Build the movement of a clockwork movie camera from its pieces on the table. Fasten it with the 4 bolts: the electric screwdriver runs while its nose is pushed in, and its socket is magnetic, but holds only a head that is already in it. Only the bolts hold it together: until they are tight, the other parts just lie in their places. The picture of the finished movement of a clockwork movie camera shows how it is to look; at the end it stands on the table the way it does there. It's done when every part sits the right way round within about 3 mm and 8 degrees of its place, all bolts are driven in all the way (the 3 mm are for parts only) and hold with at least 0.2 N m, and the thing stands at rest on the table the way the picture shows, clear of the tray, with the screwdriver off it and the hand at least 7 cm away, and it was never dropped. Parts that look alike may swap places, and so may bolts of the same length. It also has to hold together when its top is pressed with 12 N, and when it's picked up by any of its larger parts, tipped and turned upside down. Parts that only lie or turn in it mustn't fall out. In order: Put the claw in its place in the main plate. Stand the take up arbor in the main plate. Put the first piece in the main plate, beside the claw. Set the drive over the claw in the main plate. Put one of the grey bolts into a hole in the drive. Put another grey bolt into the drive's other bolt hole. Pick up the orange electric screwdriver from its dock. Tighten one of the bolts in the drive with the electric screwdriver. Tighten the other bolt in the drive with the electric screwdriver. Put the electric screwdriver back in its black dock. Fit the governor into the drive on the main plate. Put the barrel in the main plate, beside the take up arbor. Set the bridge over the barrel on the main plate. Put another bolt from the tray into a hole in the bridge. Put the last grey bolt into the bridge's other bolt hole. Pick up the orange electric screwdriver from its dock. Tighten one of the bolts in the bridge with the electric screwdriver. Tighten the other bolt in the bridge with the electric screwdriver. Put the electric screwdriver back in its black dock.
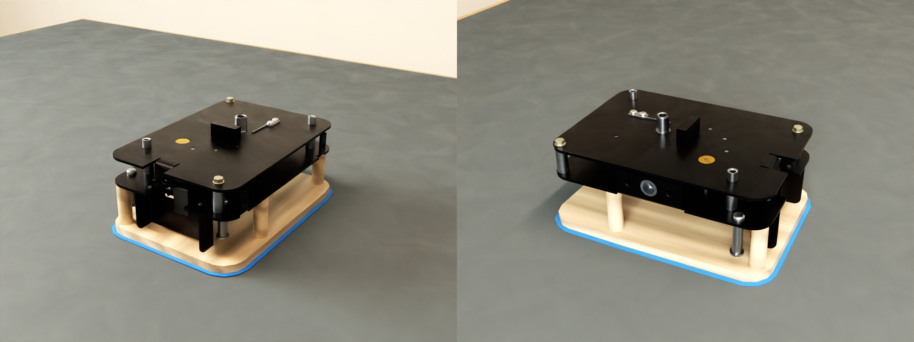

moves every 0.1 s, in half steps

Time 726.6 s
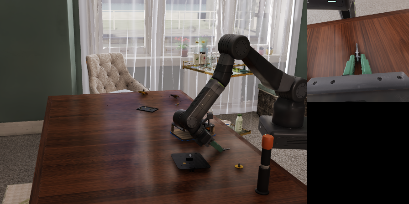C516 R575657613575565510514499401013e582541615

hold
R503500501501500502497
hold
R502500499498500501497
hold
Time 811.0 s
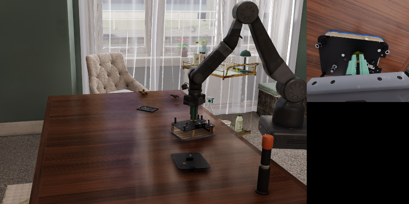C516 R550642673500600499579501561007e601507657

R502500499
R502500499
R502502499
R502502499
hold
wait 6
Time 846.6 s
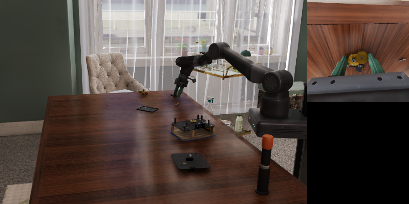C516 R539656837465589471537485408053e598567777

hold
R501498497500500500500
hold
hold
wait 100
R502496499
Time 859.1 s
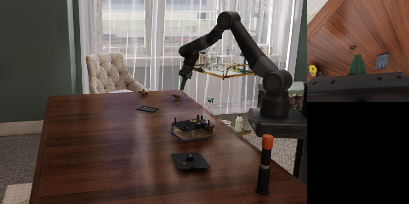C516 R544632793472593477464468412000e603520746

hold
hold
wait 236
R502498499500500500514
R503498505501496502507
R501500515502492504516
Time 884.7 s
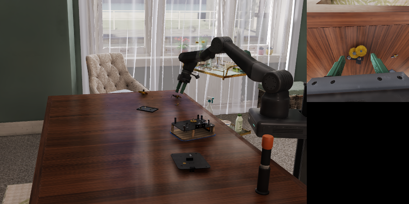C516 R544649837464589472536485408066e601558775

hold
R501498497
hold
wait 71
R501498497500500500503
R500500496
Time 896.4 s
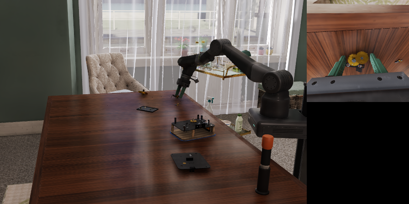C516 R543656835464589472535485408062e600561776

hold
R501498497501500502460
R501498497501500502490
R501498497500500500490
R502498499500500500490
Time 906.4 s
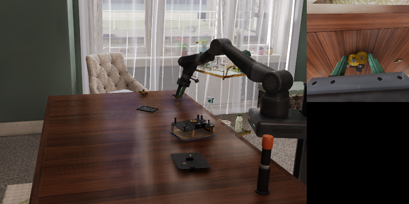C516 R543655835464589472535485408053e600560776

R506476495499504498500
R509466482498508496500
R510458463496516493500
R510454443492524489500
R508454426490532485500
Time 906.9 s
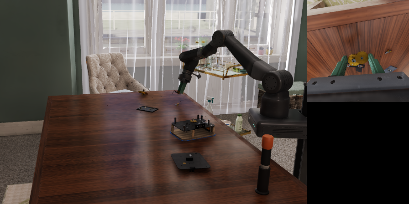C516 R545645826466590473519479404053e602547770

R507454415489538483500
R510456407487540484500
R507458401487542484500
R505460402489542483500
R505462402488542481500
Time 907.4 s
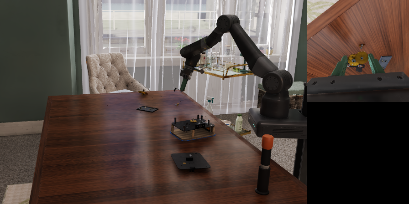C516 R546634800470592477476469408053e603525752

R509470401489544483500
R511474400489544483500
R511474397489544483500
R509474396490544485500
R510476395492546484500
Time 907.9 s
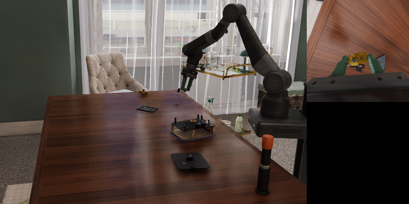C516 R548627771475595479436468431053e607510733

R511480397491548482500
R511482397491548482500
R512486399492548484500
R513490396493548486500
R514494393493550486500
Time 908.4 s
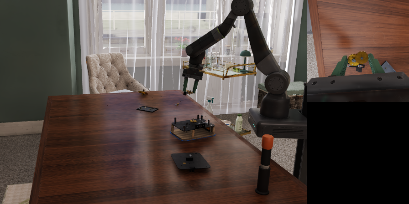C516 R551624743481597482407476470053e612501715

R512494394493550486500
R511494397493548486500
R512496399494548485500
R510500398495550487500
R508502399495550487500
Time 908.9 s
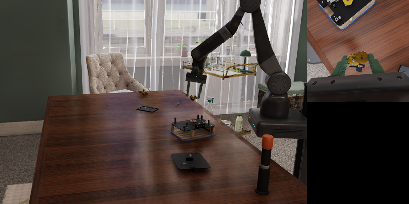C516 R554624714486598485402489518053e617496700

R508504399495550487500
R510506398495550487500
R511510397496550488500
R512512399498550488500
R512516403498550488500
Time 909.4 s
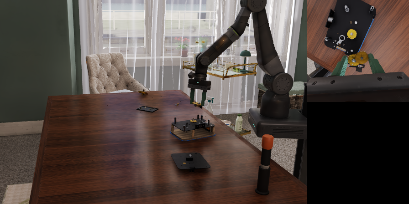C516 R556627686493599488421501561053e618495687

R510524411499546489500
R508530426498538492500
R507528444497528495500
R506524465498518496500
R505516484
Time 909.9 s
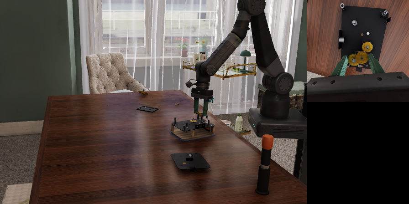C516 R558635670496599489441506580053e613499677

R503508496500502500500
R501502502
hold
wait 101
R502500504
R501502506500502500500
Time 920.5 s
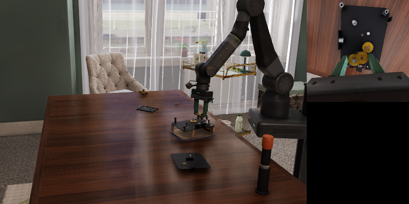C516 R558635670495599489441506581053e612499676

R501508506
R502514504
R501518502
R501518502
R500514500
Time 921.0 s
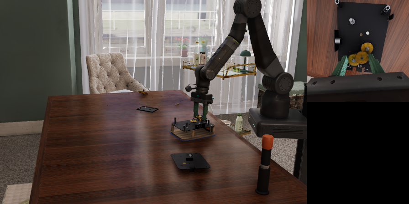C516 R558640671495599489442506581053e608501676

R500510500
hold
hold
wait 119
R503500501
R503502501
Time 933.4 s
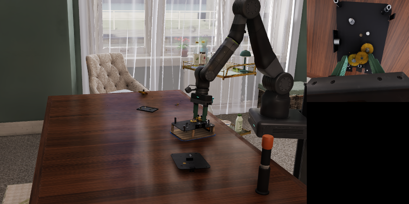C516 R558641671495599489442506581053e607502675

R502502499
R500502500
R500502500
R500502500
hold
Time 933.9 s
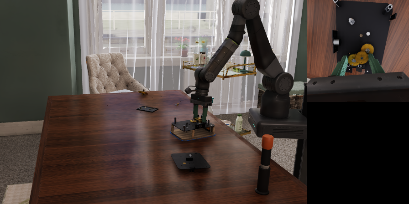C516 R557642670495599489442506581053e606503675

hold
R503500501
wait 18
R498498501
R496500502
R496500502
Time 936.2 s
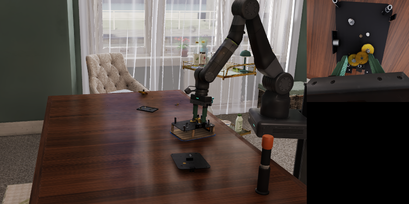C516 R557642670496599489442506581053e606503675

R496500502
hold
R500500500
hold
hold
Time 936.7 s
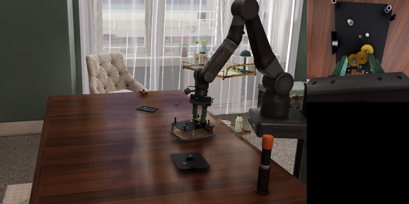C516 R557643670496599489442506581053e605503675

R501498502498500501500
hold
hold
hold
hold
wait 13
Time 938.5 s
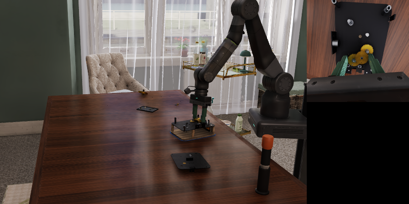C516 R557643671495599488442507581053e605503675

R503500501501500502500
R503500501500500504500
R503498501501500506500
R503498501502500508500
R504500503502500508500
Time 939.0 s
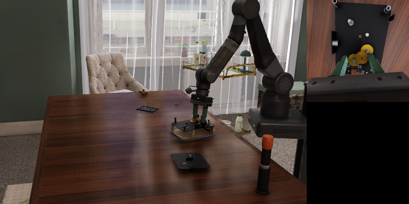C516 R557643670491599489442503581053e606503675

R504500503500500509500
R504500503
hold
hold
R501500502501500502500
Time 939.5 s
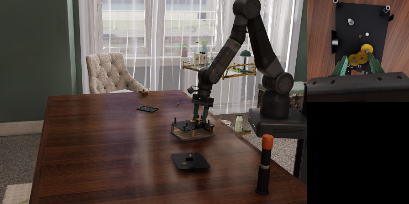C516 R557643671487599489442501581053e607502674

hold
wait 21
R501498502
R501498502500500500515
R501498502500500500507
hold
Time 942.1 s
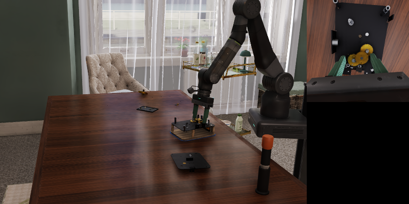C516 R557643671487599489442501581068e607502674

hold
hold
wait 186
R503498501
R503494501
R503490501
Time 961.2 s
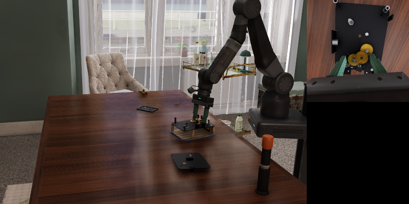C516 R557642671487599490442501581060e608502675

R500484504500498500500
R496478509502496499503
R483474524503492501500
R471476544503488501494
R461482563504484500500
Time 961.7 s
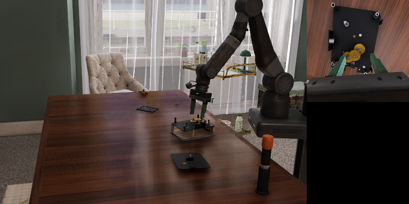C516 R554637676487599490437499577063e610500679

R452488577506478499488
R449492583506476499500
R446494587506474499500
R444498586506474499497
R441500585506476499493
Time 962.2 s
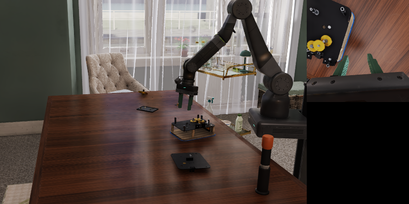C516 R539635699490599493420497560048e601504690

R440500583506476499500
R441500581506474499497
R443504580506474499500
R443506582506476499497
R443508582506476499500
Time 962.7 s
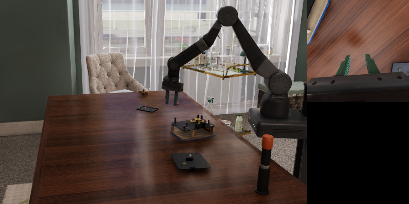C516 R522636722494600496408496539038e589514701

R445506581506474499497
R448508582506474499500
R452510584504476498500
R446514582504476498500
R439516582506474499497
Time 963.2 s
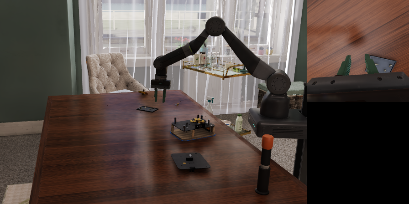C516 R507639745496600499401497516035e578528713

R439520582505474497507
R444524583504476498500
R449524579504478498500
R454522572504478498500
R464524555504482500500
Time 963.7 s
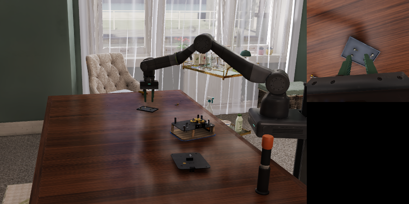C516 R491646768499600502400500492032e566552724

R475524538503488501500
R485518519502494499500
R493512508
R498506501
R502500499501500502500
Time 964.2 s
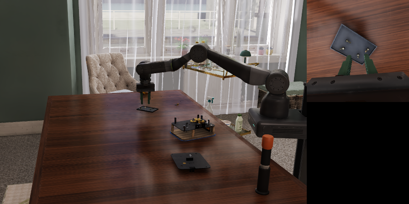C516 R487651774500600503401501486032e563563727

hold
hold
hold
R501498497
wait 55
R501500497500500500490
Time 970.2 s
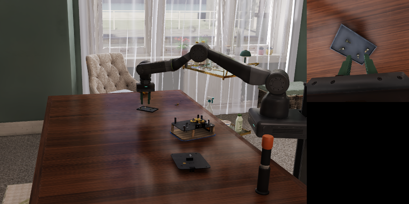C516 R487651773499600503401500486032e563562727

R503502496
R502506495500502500481
R502506495500504500500
R502510495
R501514497
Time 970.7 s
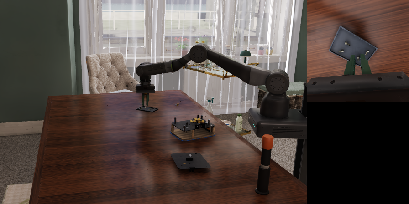C516 R487653773500600503401500488013e563563727

R501518497
R502518499
R502514499
R502506499
R504502498
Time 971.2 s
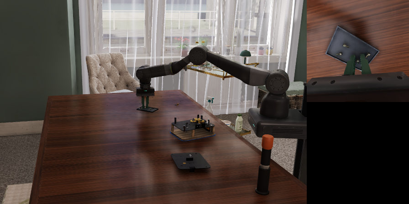C516 R487657773500600503401500488013e562566727

hold
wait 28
R502498499500500500487
hold
hold
R501498497
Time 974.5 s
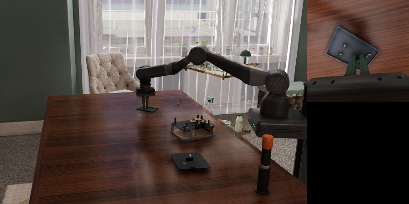C516 R487657773500600503401500488009e562566727

hold
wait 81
R502496499
R502492499
R504486498
R507478492499502503500
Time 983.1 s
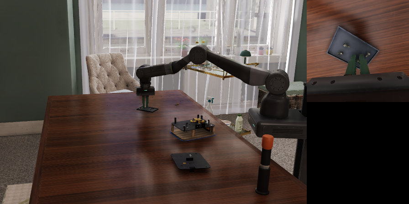C516 R487656772500600503401500488009e562565727

R511472483496504505500
R524468467492506506500
R537468451487510509500
R551468435481514515500
R559472424477518517500
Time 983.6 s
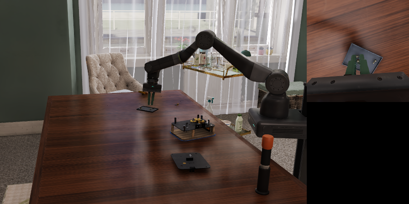C516 R496648760489599491401489499009e570545724

R565472416473520517500
R564474415473518517500
R561474418472518515500
R559474419469518514500
R557476420469518514500
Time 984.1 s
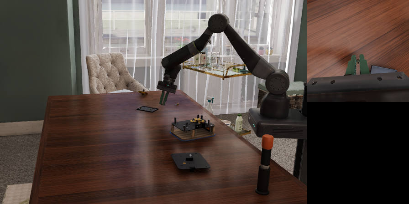C516 R513641737471591470405476522009e584523720

R560478421469516514500
R563482422468516512500
R563484422467516510500
R560484421467514510500
R560486421465512511500
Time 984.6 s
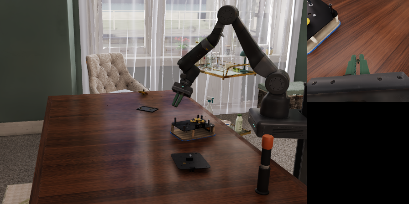C516 R530637716455574451413476544009e596512719

R563486417465512511500
R562486416464512510500
R562486416464510510500
R560490417464510510500
R563492413462508509500
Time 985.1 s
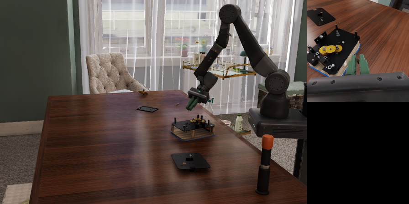C516 R547634692442551436421486560009e598511721

R564492415462508509500
R562496420466506509500
R556502430470504507500
R541510449476504506500
R525512471484502504500
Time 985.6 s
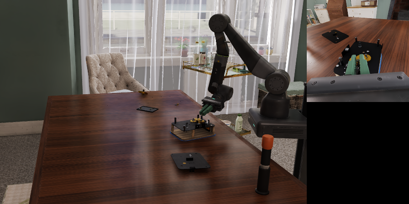C516 R561635674436530429426499567009e587523726

R512512489492500502500
R505510497
hold
hold
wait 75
R499502498
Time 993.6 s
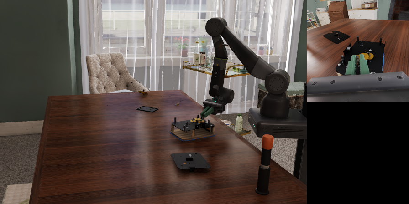C516 R562637674436528428425500567009e583528728

R497504499499500503500
R497506499
R498508501
R500506500
hold
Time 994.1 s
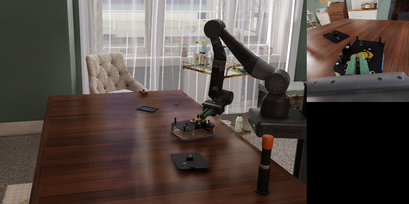C516 R561639674436527428425499567009e581531729

hold
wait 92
R500500500
R501504502
R503506501
R501506502
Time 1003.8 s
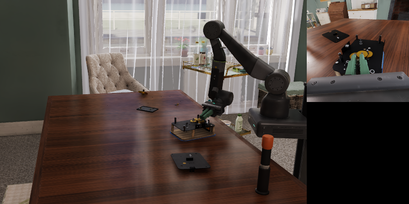C516 R561640674436527428425499567009e580532730

R500504500
hold
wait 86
R502500499
hold
R501502497
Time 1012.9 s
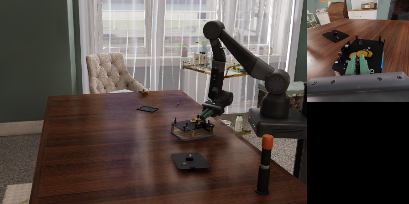C516 R561640674436527428425499567009e580532730

R501504497
hold
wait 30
R500502500
R500500500
R500496500501500497500
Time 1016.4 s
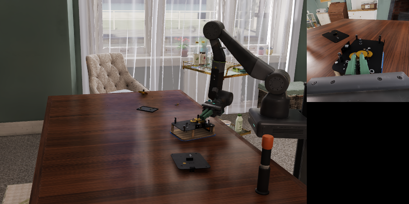C516 R561640674436527428425499566009e580532730

hold
R502496499502500499500
hold
hold
hold
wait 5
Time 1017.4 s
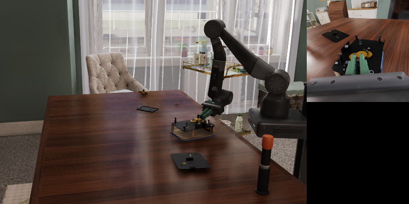C516 R561639674436528428425500567009e581531729

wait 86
R502500499
R502502499
R502504499
R502506499
hold
